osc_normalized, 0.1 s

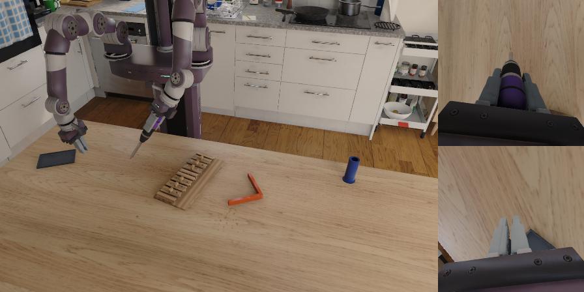R 450 -193 72, -17 11 -98, 95 -24 -19, 9. L 434 114 214, 19 -53 -83, -92 20 -34, 35. Base. Camera 1397 602 876, -79 -19 -58, -23 97 0

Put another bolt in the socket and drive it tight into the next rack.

[-0.016, -0.136, -0.001, -0.097, 0.014, -0.152, 0.80, 0.024, 0.035, 0.017, 0.048, 0.062, 0.068, 0.45, 0.000, 0.000, 0.000]
